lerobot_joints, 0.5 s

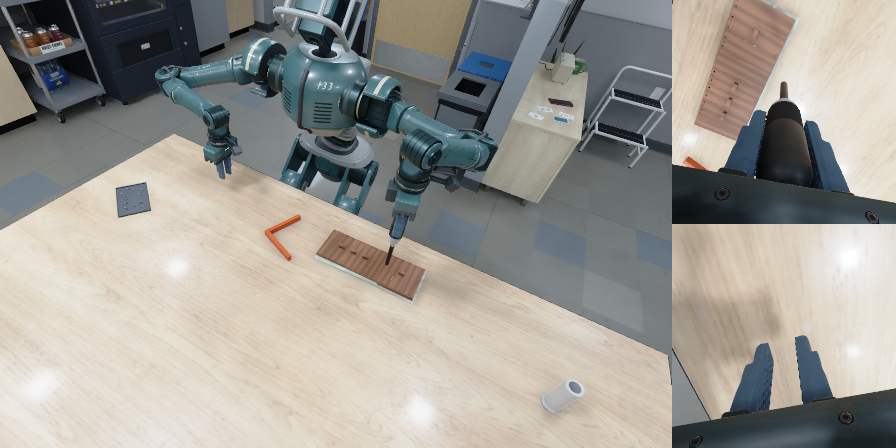R joints 67 58 -78 135 -105 93 -17, 313 -197 835, 0 0 -100, 100 3 0, 22. L joints 101 75 -78 95 -85 113 -53, 411 440 1035, 0 0 -100, 96 27 1, 33. Torso joints 327. Base. Camera 1003 553 1612, -64 -29 -71, -49 87 9
{"right_j1.pos": 66.6, "right_j2.pos": 58.0, "right_j3.pos": -78.4, "right_j4.pos": 135.0, "right_j5.pos": -104.8, "right_j6.pos": 92.7, "right_j7.pos": -16.6, "right_grip.pos": 20, "left_j1.pos": 101.1, "left_j2.pos": 74.7, "left_j3.pos": -77.5, "left_j4.pos": 95.1, "left_j5.pos": -84.9, "left_j6.pos": 112.8, "left_j7.pos": -53.1, "left_grip.pos": 30, "t1.pos": 326.7, "forward.pos": 0.0, "left.pos": 0.0, "turn_left.pos": 0.0}

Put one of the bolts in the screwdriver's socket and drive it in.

{"right_j1.pos": 66.7, "right_j2.pos": 57.8, "right_j3.pos": -78.4, "right_j4.pos": 134.9, "right_j5.pos": -104.8, "right_j6.pos": 92.8, "right_j7.pos": -16.5, "right_grip.pos": 20, "left_j1.pos": 101.2, "left_j2.pos": 74.7, "left_j3.pos": -77.5, "left_j4.pos": 94.9, "left_j5.pos": -84.9, "left_j6.pos": 112.9, "left_j7.pos": -53.2, "left_grip.pos": 0, "t1.pos": 326.8, "forward.pos": -2.2, "left.pos": -52.9, "turn_left.pos": 0.0}
